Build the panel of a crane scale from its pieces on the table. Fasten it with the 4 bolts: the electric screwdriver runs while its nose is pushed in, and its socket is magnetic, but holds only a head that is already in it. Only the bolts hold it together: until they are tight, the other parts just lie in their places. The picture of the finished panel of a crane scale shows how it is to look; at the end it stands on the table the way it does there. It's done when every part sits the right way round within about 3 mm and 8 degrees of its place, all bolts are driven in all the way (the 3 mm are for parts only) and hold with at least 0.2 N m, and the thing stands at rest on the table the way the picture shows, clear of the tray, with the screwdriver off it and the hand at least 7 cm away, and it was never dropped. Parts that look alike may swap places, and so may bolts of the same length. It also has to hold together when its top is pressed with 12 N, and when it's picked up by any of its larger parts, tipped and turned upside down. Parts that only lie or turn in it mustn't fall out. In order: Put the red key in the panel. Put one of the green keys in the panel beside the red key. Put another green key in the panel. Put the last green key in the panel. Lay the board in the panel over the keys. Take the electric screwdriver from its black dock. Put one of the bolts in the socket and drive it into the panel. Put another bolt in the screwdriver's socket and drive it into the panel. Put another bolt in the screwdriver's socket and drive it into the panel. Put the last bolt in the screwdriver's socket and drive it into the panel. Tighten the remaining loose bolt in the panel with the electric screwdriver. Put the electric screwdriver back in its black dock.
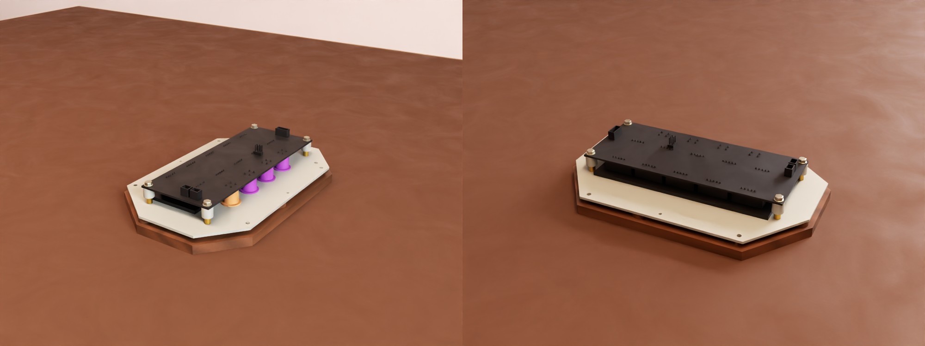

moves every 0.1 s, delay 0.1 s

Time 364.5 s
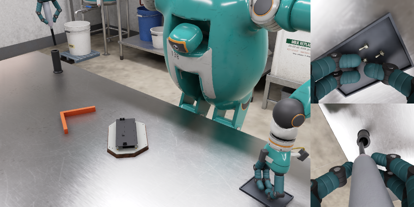C528 R375587626502600499412501453019t500482643i512520645m488517645e448517635 L570650409491600497511498401003t500511629i512490631m488490631e632550434

hold
hold
hold
hold
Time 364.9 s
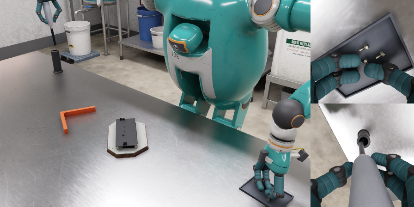C528 R375587626502600499412501453019t500482643i512520645m488517645e448517635 L570651409491600497511498401003t500511629i512490630m488490631e632551434

hold
hold
hold
hold
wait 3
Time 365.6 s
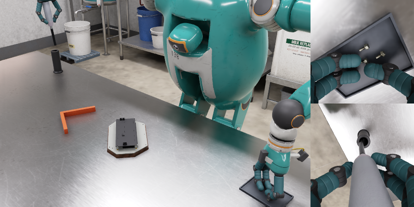C528 R375587626502600499412501453019t500482643i512520645m488517645e448517635 L570651409492600497511498401003t500511629i512490630m488490631e632551434

Lt500495500i500504501m500505500
hold
Lt500495500i500505500m500505500
Lt500499499i500501499m500501499
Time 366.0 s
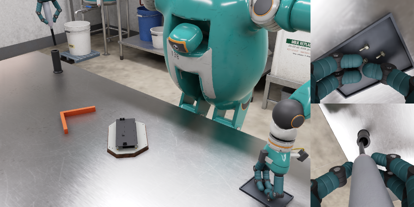C528 R375587626502600499412501453019t500482643i512520645m488517645e448517635 L570651409492600497511498401000t500506629i512494630m488495631e632551434

Lt500498498i500502499m500502498
Lt500496497i500503498m500504497
Lm500504498
Lt500498500i500501500m500502500
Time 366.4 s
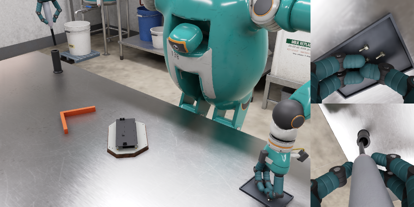C528 R375587626502600499412501453019t500482643i512520645m488517645e448517635 L570651409492600497511498401000t500505628i512495629m488496629e632551434

hold
L500501500
Lt500498499
hold
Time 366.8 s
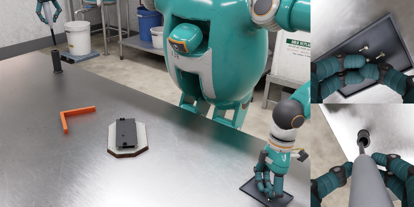C528 R375587626502600499412501453019t500482643i512520645m488517645e448517635 L570651409491600497511498401000t500505629i512495630m488496630e632551434

Li500502500
hold
hold
hold
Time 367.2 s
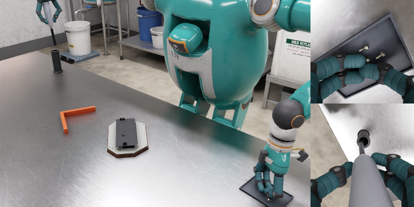C528 R375587626502600499412501453019t500482643i512520645m488517645e448517635 L570651409492600497511498401000t500505629i512496630m488496630e632551434

L501498500m500502499
L501493500
L500487500
L500484500
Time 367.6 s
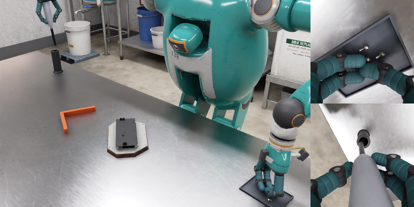C528 R375587625502600499412501453019t500482643i512520645m488517645e448517635 L570648409491600497511498401000t500505629i512496630m488496630e633549435

L500487500
hold
hold
hold
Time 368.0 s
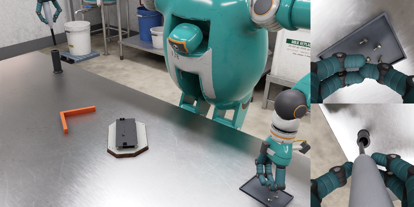C528 R375587626502600499412501453019t500482643i512520645m488517645e448517635 L570645409491600497511498401000t500505629i512496630m488496630e633546435

hold
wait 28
R503498496 L500497499499504501500
R508498489499501500500 L500492499499509503500
R514496479498502500500 L500485500499516506500
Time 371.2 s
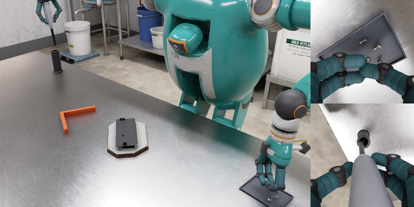C528 R376587624502600499412501453019t500482643i512520645m488517645e449516635 L570644409490599496507497400000t500505629i512496630m488496630e634545436

R520494469498503499500 L499480501499523509500
R525492463498503498500 L496480502497527510500
R528493460497503498500 L492483503496529511500
R528493458497503498500 L486488505495529511500
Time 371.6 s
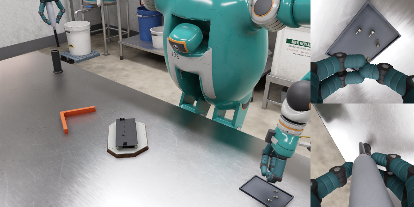C528 R385585611503600496410501457019t500482643i512520645m488517645e454513637 L568636410477597499473493404000t500505629i512496630m488496630e637537440

R528493457497503498500 L480492506494529512500
R527494456497503497500 L476496507492529512500i500502499
R526494456497504497500 L475498508491529512500t500497498m500503499
R526494457497504498500 L475498509491528512500
